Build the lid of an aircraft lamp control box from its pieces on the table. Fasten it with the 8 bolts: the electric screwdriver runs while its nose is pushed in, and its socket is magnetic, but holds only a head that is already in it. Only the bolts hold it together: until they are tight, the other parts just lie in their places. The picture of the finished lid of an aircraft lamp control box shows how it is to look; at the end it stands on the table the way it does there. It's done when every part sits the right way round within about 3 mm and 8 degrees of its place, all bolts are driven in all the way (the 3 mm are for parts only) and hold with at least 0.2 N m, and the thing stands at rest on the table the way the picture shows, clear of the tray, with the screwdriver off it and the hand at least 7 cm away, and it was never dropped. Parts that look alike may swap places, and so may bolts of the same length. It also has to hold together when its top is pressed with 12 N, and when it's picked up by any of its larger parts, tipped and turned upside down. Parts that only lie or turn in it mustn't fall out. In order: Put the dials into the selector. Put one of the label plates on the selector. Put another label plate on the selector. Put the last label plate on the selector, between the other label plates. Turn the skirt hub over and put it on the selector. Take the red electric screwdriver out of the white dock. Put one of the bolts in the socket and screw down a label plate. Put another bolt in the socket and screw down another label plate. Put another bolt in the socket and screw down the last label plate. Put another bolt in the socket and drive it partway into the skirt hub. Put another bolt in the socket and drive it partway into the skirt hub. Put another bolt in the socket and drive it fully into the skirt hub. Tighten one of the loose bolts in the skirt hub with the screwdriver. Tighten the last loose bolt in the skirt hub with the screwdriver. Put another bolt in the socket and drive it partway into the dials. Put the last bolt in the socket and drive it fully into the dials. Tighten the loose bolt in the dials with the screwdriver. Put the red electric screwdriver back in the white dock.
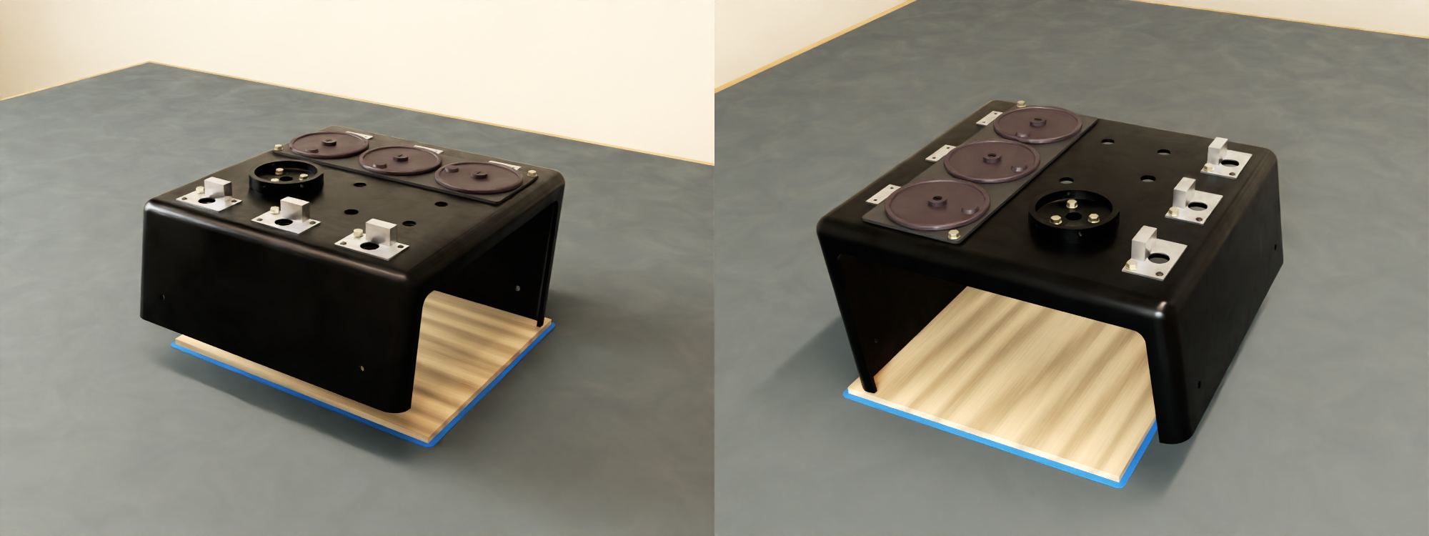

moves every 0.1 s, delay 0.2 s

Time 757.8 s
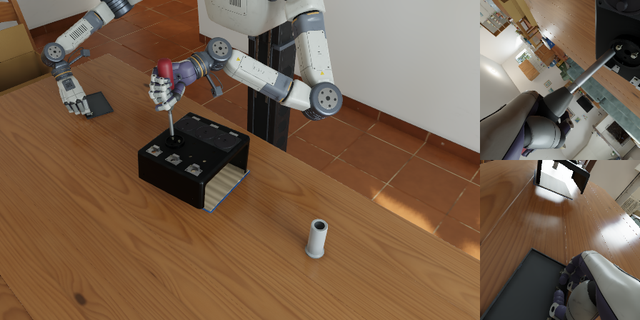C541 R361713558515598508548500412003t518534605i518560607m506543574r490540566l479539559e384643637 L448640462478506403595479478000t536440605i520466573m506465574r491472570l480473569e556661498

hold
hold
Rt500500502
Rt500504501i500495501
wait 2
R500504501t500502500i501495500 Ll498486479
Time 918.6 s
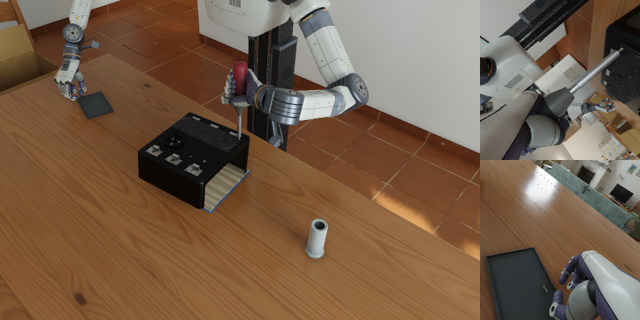C541 R351706570515598490464496407003t518534607i518560608m507544574r490541566l479539559e375602652 L483641480403508522477483404000t537435602i520465573m506467572r491472569l479472566e574657502

L501500499
L502500500m500488485
L501499502
L500500503
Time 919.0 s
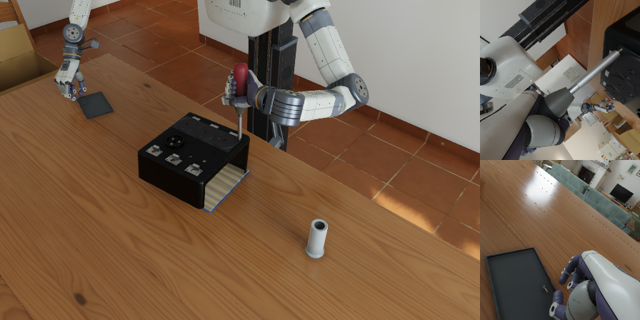C541 R351706570515598490464496407003t518534607i518560608m507544574r490541566l479539559e375602652 L483642479403508522477483404000t537435602i520465573m505467572r491472568l479472566e574657502

L499500502
L498501501
L497500500
L497500499
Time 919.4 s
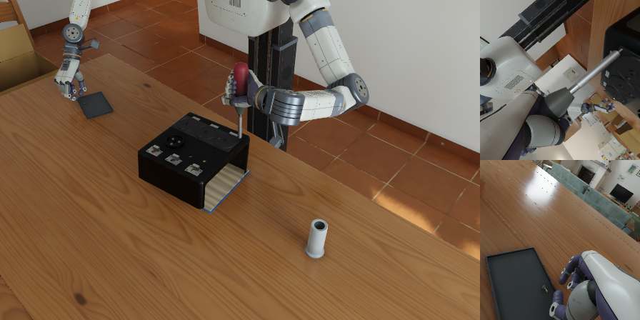C541 R351706570515598490464496407003t518534607i518560608m507544574r490541566l479539559e375602652 L483642480403508522477483404000t537435602i520465573m505467572r491472568l479472566e575657502

L499500498
L501501497
L503500498l499488478
L503500499
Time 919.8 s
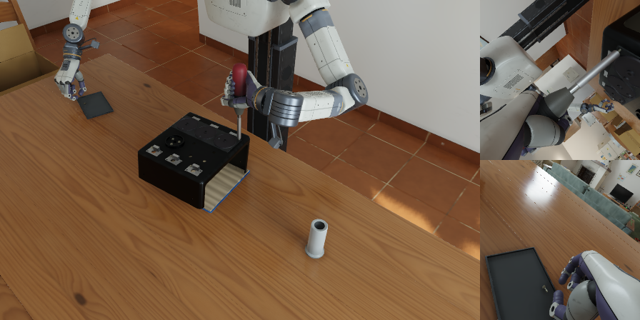C541 R351706570515598490464496407003t518534607i518560608m507544574r490541566l479539559e375602652 L483642479403509522477483404000t537435602i520465573m505467572r491472568l479472566e574657502

L503500502
L502500503m501488485
L501501503
L499501502
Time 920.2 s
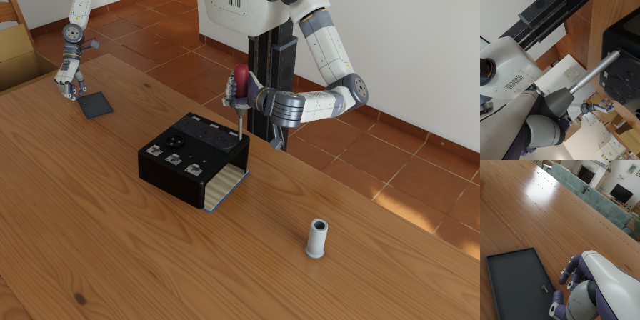C541 R351706570515598490464496407003t518534607i518560608m507544574r490541566l479539559e375602652 L484642479403508522477483404000t537435602i520465573m505467572r491472568l479472566e574657502

L498500501
L498500499
Lm500488485
L500500499
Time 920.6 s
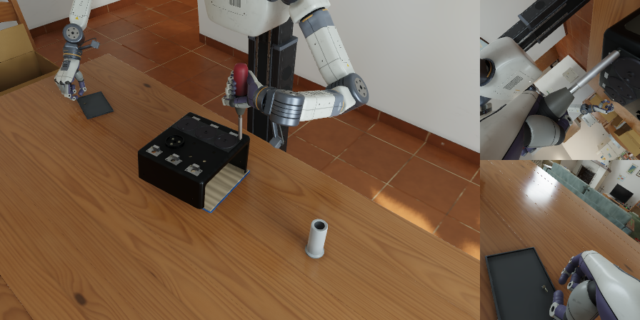C541 R351706570515598490464496407003t518534607i518560608m507544574r490541566l479539559e375602652 L483643480403509522477483404000t537435602i520465573m506467572r491472568l479472566e575658502

hold
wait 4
Le447539519
hold
hold
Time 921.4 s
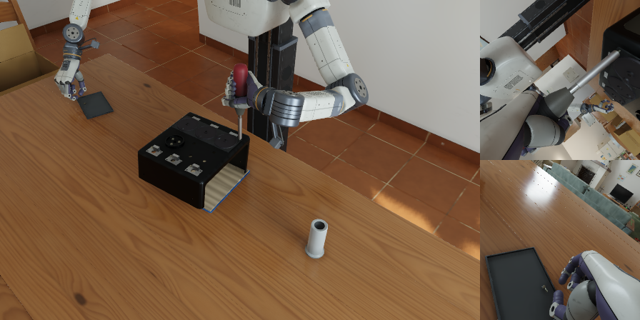C541 R351706570515598490464496407003t518534607i518560608m507544574r490541566l479539559e375602652 L483643480403509522477483404000t537435602i520465573m506467572r491472568l479472566e574658502

hold
hold
hold
hold
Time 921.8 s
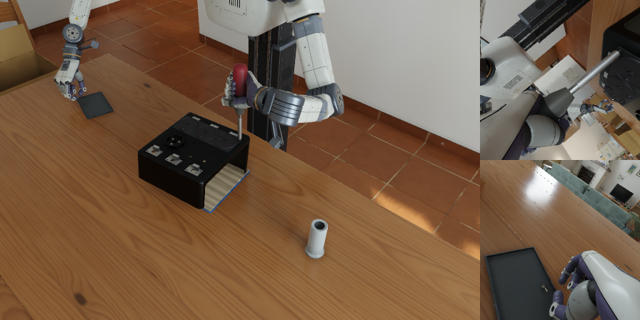C541 R351706570515598490464496407003t518534607i518560608m507544574r490541566l479539559e375602652 L483643480403509522477483404000t537435602i520465573m506467572r491472568l479472566e561667506

hold
Lt496492496
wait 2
L500499501
L501500501
L501500502m499488485
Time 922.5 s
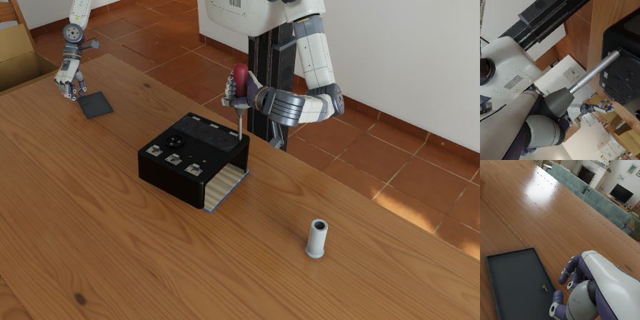C541 R351706570515598490464496407003t518534607i518560608m507544574r490541566l479539559e375602652 L483643480403509522477483404000t536435603i520465573m506467572r491472568l479472566e561667506

L501500502
L500499502t497492494
L499499502
L498499502
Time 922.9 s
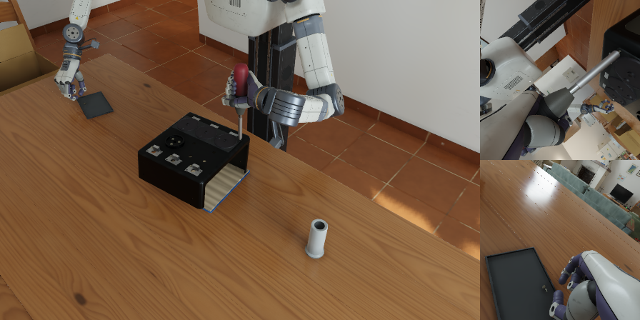C541 R351706570515598490464496407003t518534607i518560608m507544574r490541566l479539559e375602652 L483643480403509522477483404000t536435603i520465573m505467572r491472568l479472566e561667507

L497500501r499483487
L497500499m500488485
L497499498l499487479
L499499497
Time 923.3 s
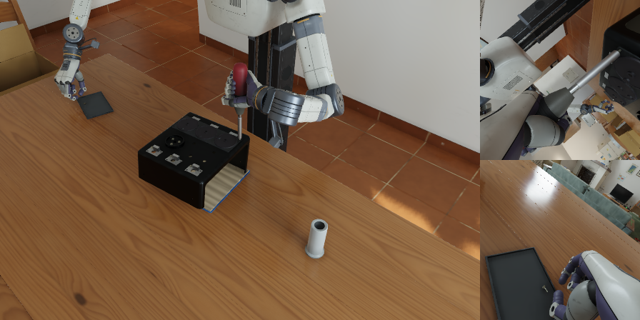C541 R351706570515598490464496407003t518534607i518560608m507544574r490541566l479539559e375602652 L483643480403509522477483404000t536435601i520465573m505467572r492472568l479472566e561667507

L501500497
L502501498m500488484r498484487
L503501500t498493496
L503500501
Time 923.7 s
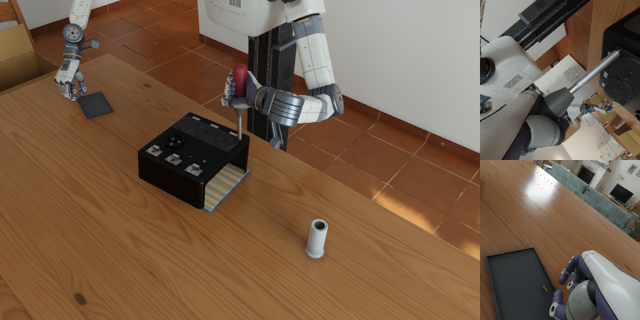C541 R351706570515598490464496407003t518534607i518560608m507544574r490541566l479539559e375602652 L483643480403509522477484404000t536435601i520465573m505467572r492472568l479472566e561667506

L502500503
L501500504
L499500504m501488485r498484487
L497500503
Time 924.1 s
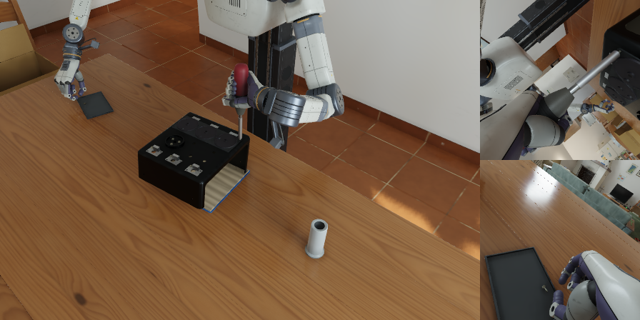C541 R351706570515598490464496407003t518534607i518560608m507544574r490541566l479539559e375602652 L484643480403508522477483404000t537435602i520465573m505467572r492472568l479472566e561667507

L496500501
L496500499r497484487
L496499497
L498499496
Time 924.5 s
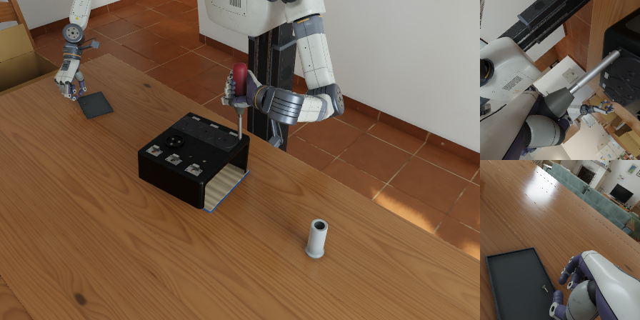C541 R351706570515598490464496407003t518534607i518560608m507544574r490541566l479539559e375602652 L483643481403509522477482404000t537435602i520465573m506467572r492472568l479472566e561668507

L500499496
L501500497i501493479
L501500498
Lm500488484
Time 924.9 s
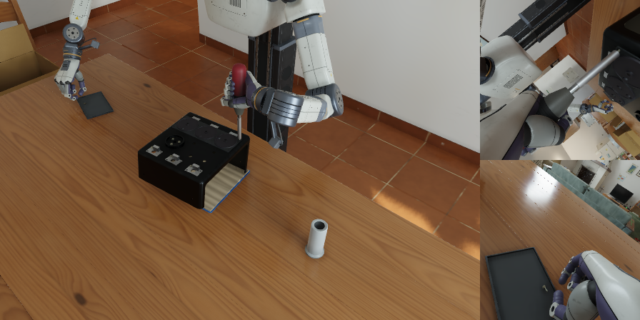C541 R351706570515598490464496407003t518534607i518560608m507544574r490541566l479539559e375602652 L483643480403510522477484404000t537435602i520465573m506467572r491472568l479472566e560667506

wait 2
Ll498488479
Lr498483487
Lt497492495e473512507
Li502493479
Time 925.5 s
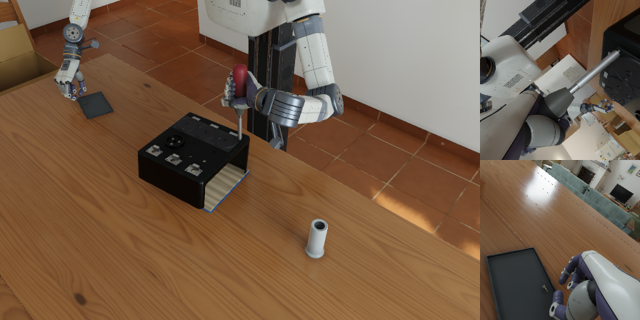C541 R351706570515598490464496407003t518534607i518560608m507544574r490541566l479539559e375602652 L483643479403509522477484404000t537435602i519465573m506467572r491472568l479472566e560667506

Lm500488485
hold
Ll499487479
hold
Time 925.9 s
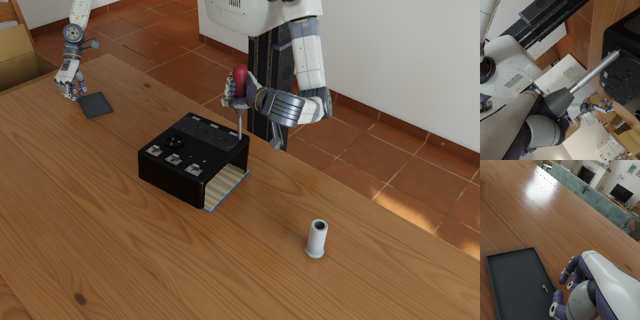C541 R351706570515598490464496407003t518534607i518560608m507544574r490541566l479539559e375602652 L483643479403509522477484404000t537435602i520465573m506467572r491472568l479472566e554670508

hold
hold
hold
Lr498484487
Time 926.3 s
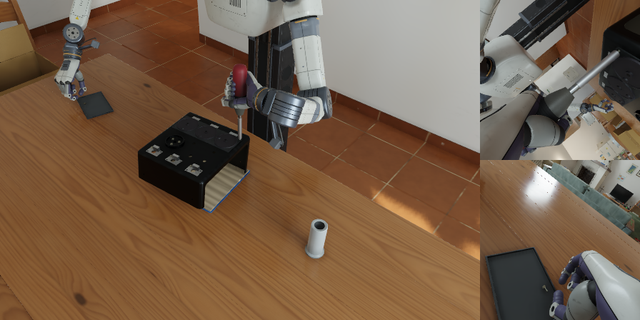C541 R351706570515598490464496407003t518534607i518560608m507544574r490541566l479539559e375602652 L483643479403509522477484404000t537435602i520465573m506467572r491472568l479472566e554670508

L501499501e506499500
L501500502e510498500
L501502502e512497500
L500504501e511497500
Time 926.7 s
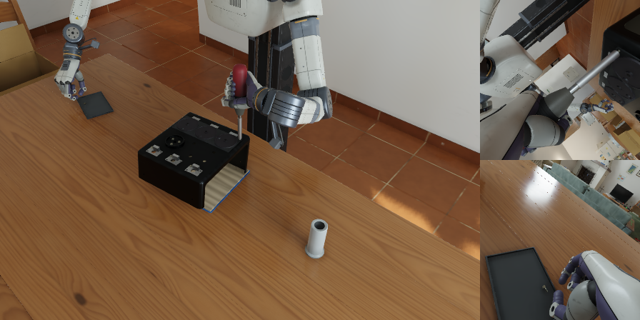C541 R351706570515598490464496407003t518534607i518560608m507544574r490541566l479539559e375602652 L483643479403509522477484404000t537435602i520465573m506467572r491472568l479472566e554670508

L500505500m499488485e510497500
L500505499e509498500
hold
hold
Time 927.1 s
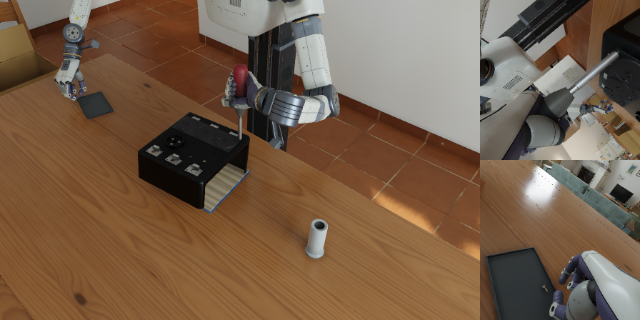C541 R351706570515598490464496407003t518534607i518560608m507544574r490541566l479539559e375602652 L483643480403509522477483404000t537435602i520465573m505467572r491472568l479472566e559668508

hold
Lm500488485
hold
hold
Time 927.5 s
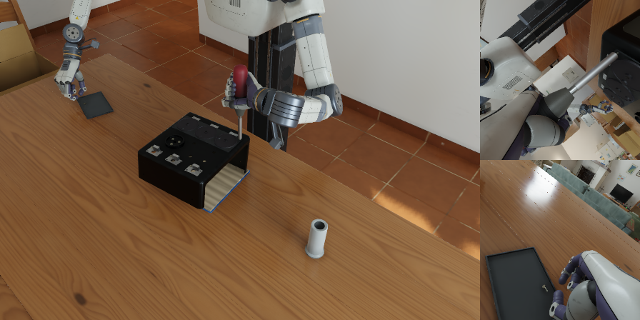C541 R351706570515598490464496407003t518534607i518560608m507544574r490541566l479539559e375602652 L483644480403509522477483404000t537435602i520465573m505467572r491472568l479472566e560668507

hold
L500502499m501488484
L500499499e505498500
L500497499r499483487e509495498
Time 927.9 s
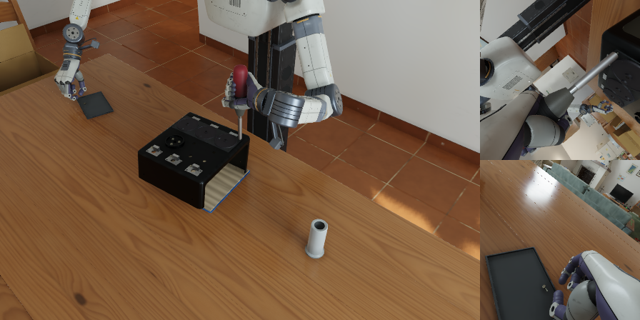C541 R351706570515598490464496407003t518534607i518560608m507544574r490541566l479539559e375602652 L483644480403509522477483404000t537435602i520465573m505467572r491472568l479472566e560668507

L500496500e510494497
L501496500e509495497
L500494500e509494496
L500493500e508493495
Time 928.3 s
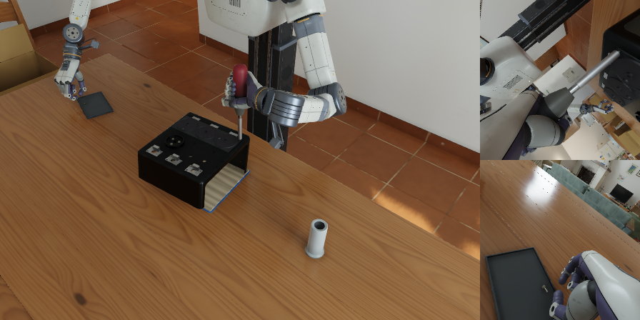C541 R351706570515598490464496407003t518534607i518560608m507544574r490541566l479539559e375602652 L483643480403509522477484404000t537435602i520465573m506467572r492472568l479472566e563666506

L500494501
L500495500
L500496500
Lr497484487
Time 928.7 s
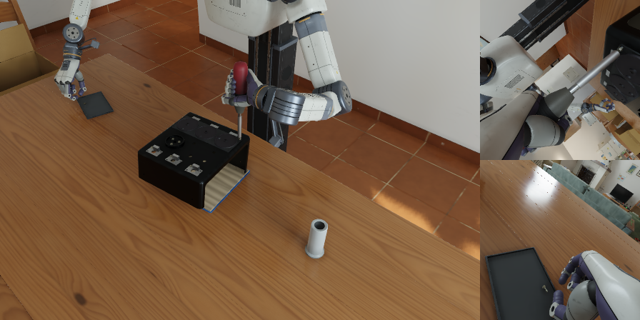C541 R351706570515598490464496407003t518534607i518560608m507544574r490541566l479539559e375602652 L483641480403508522477483404000t537435602i520465573m506467572r492472568l479472566e565664505

Lm500488485
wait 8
Lm499488485
hold
hold
hold
hold
hold
Lm500488485
hold
hold
hold
hold
Ll499487480
Lm501488485r499484487
hold
hold
hold
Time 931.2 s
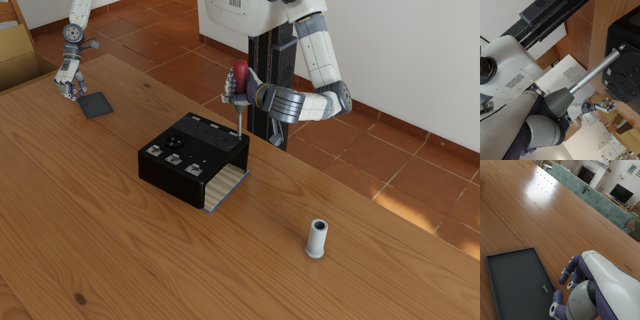C541 R351706570515598490464496407003t518534607i518560608m507544574r490541566l479539559e375602652 L483640480403508522477483404000t536435603i520465573m506467572r492472568l479472566e565664504

Lr498484487
hold
hold
hold
Lm500488484
hold
Ll498488479
Lr497484487
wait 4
Lm499488485
hold
hold
Lr498484487
hold
hold
Lm500488484l499487479
hold
hold
Lt496491495
hold
Lm501488484
Lr499484487
hold
hold
hold
Lt497491495r498484487
hold
hold
hold
Lt497491494m500488485
hold
hold
hold
Lr497484487
hold
hold
Lt498491494
hold
Lm499488485
hold
Lr498484487
hold
hold
R501498499501496502500
R501496498502490504500 Lm500488484
R502493495503482507500e499499497
R503491493504476510500e500503498 Lt497492494e502499500
R504492493504477510500
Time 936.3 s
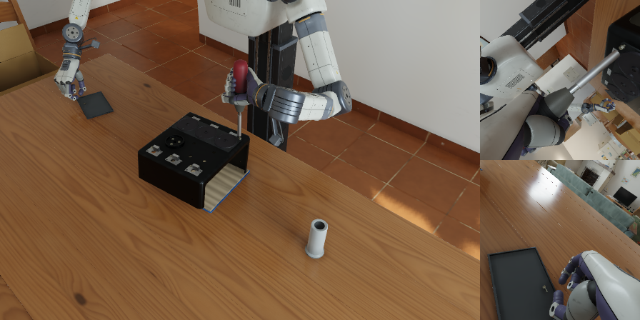C541 R351705570513599493470497405003t518534607i518560608m507544574r490541566l479539559e374602651 L483640480403508522477483404000t537435602i520465573m505467572r491472568l479472566e565664504

R502493496503482508500e500504499
R502498498502490504500 Lm501488485
R500499500501496501500
L500498500t497493496
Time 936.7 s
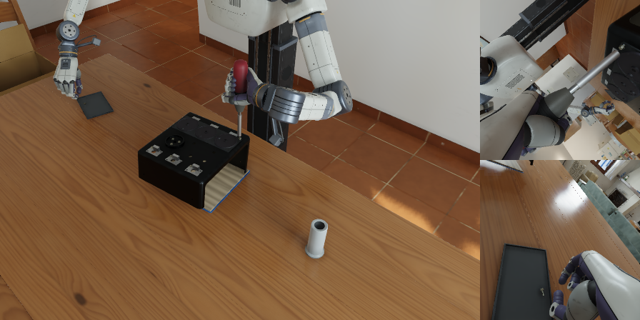C541 R352702568502600500500500400003t518534607i518560608m507544574r490541566l479539559e374602650 L483640480403508522477483404000t537434601i520465573m505467572r491472568l479472566e565664504

Lr499484487
hold
Lt497493496
R500500500
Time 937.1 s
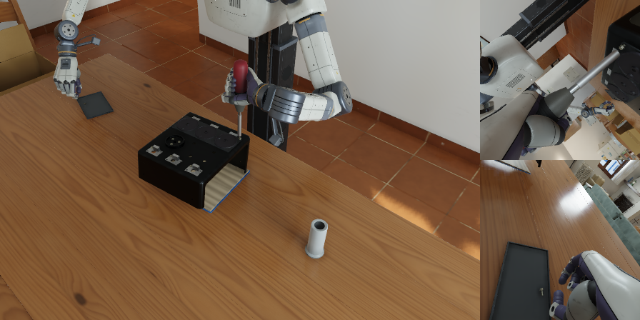C541 R352702568501600501504501400003t518534607i518560608m507544574r490541566l479539559e374603650 L483640480403508522477483404000t537434601i520465573m506467572r492472568l479472566e565664504

Lr498484487
Lt497493496
Lm500488484
hold
hold
Lt497493496
hold
Lr497484487
Lm499488485
hold
hold
hold
hold
hold
Lr498484487
Lm500488484
hold
hold
hold
Lm501488485
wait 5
Lr499484487
hold
Ll498488479
Lm500488484
Lr498484487
hold
Rt500498502i499503504 Ll499488479
Rt500488512i497515514
Rt500474517i497532517
Rt500464514i498537510 Lm499488485
Rt499470506i500529501
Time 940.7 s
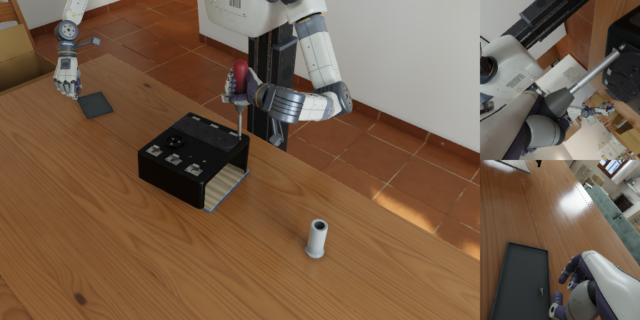C541 R352702568501600501504501400009t518531611i517565614m507544574r490541566l479539559e374603650 L483640480403508522477483404000t537435602i520465573m506467572r492472568l479472566e565664504

Rt498480500 Lr497484487
Rt497490498
hold
hold
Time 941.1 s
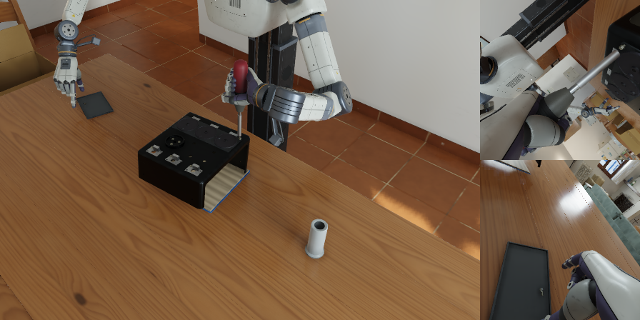C541 R352702568501600501504501400066t517493624i515605624m507544574r490541566l479539559e374603650 L483640480403508522477483404000t537435602i520465573m505467572r492472568l479472566e565664504

Rt500501500i500498501
R500501500t500516501i500482502 Lm500488484l499487479
R499503501t500516501i500483502
R499503501t500514500i500487500 Lr498484487
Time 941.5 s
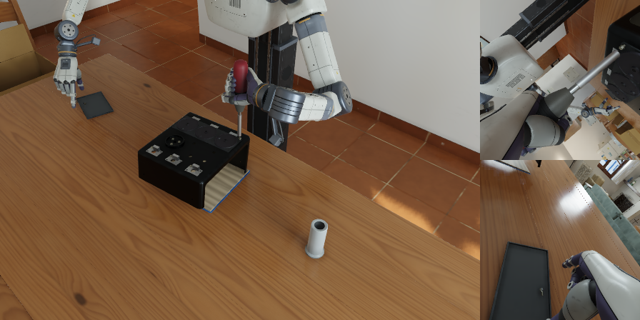C541 R352702568501600501504501400069t515490623i515605624m507544574r490541566l479539559e374603650 L483640480403508522477483404000t537435602i520465573m505467572r491472568l479472566e565664504

Rt500513500i500490500
R500500500t500515500i500489500
Rt500515500i500488500 Lm501488485
Rt500511500i500489500
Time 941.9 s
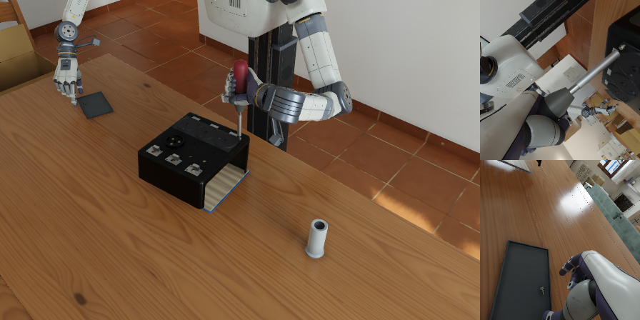C541 R352703568501600501504501400039t515510624i515584626m507544574r490541566l479539559e374604650 L483640480403508522477483404000t537435602i520465573m505467572r491472568l479472566e565664504

Rt500509500i500488500
R500500500t500508500i500488500
Rt500509500i500487500
Rt500510500i500493500
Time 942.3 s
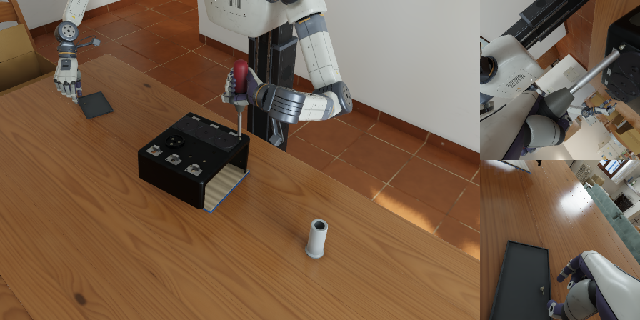C541 R352703568501600501504501400017t515524624i515570626m507544574r490541566l479539559e374604650 L483640480403508522477483404000t537435602i520465573m506467572r491472568l479472566e565664504

Rt500509500i501493500
Rt500503499i501493498 Lr499484487
Rt501511496i503483495m500500497r500500498l500500498
Rt502520492i504478490r500500497 Lm500488484
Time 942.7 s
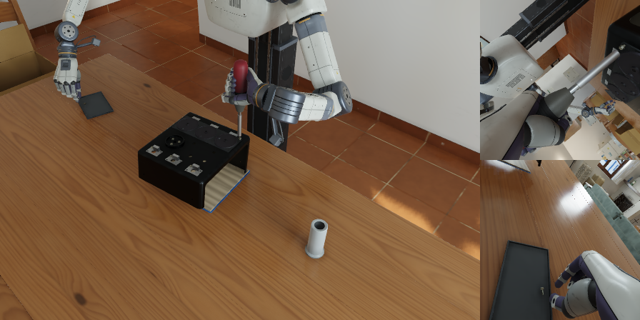C541 R352703568501600501504501400001t515535624i516559626m507544574r490541566l479539559e374604650 L483640480403508522477483404000t537435602i520465573m506467572r491472568l479472566e565664504

Rt502520492i503482491m500500497l501500497
Rt502517493i503485492m500500497r500500497 Lr498484487
Rt502514494i502488494m500500497r500500497l501501498
Rt502512495i501489495m500500497l500500498
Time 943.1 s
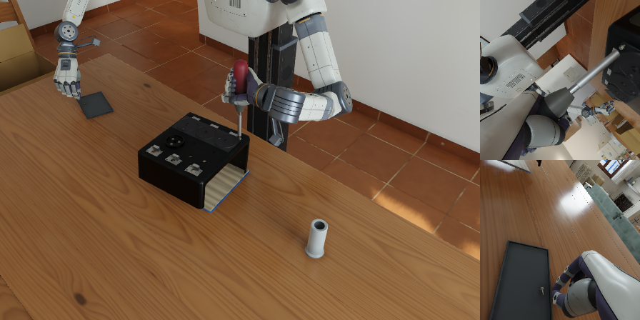C541 R352703568501600501504501400000t515540622i518549623m507544571r490541563l479539557e374604650 L483640480403508522477483404000t537435602i520465573m506467572r492472568l479472566e565664504

Rt501497502i499508503m500500503r500500502l500500502
Rt500498502i499504502m500500506r500500505l500499504
R500501500t500500502i499501502 Lt498493496
Rt500503501i500497501 Lm499488485
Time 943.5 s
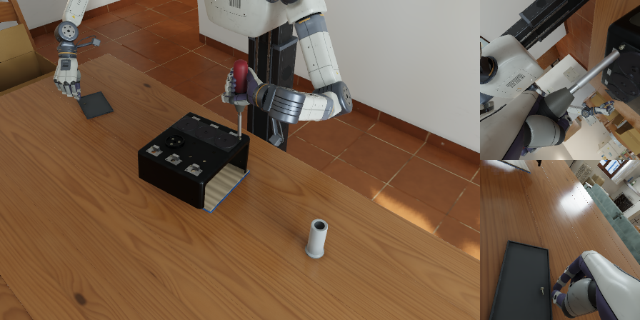C541 R352703568501600501504501400000t515539623i517552624m507544570r490540562l479539556e374604650 L483640480403508522477483404000t537435602i520465573m506467572r492472568l479472566e565664504

R500503500t500505500l500500501 Lr497484487
R500505500t501504499i501495499
R500507500t501505498i501494498m500500497r500500498l500501498
R501508500i501493498r500500497l500500497
